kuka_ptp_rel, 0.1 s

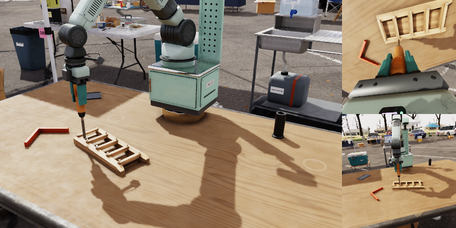R joints 12 37 -4 102 4 39 -3, 481 -155 203, 2 0 -100, 27 96 1, 34. Camera 1232 675 616, -78 -47 -40, -52 86 0

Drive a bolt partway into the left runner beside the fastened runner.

PTP_REL {A1 -0.01, A2 -0.15, A3 0.01, A4 0.64, A5 0.02, A6 -0.49, A7 -0.02}
GRIP(0.0)
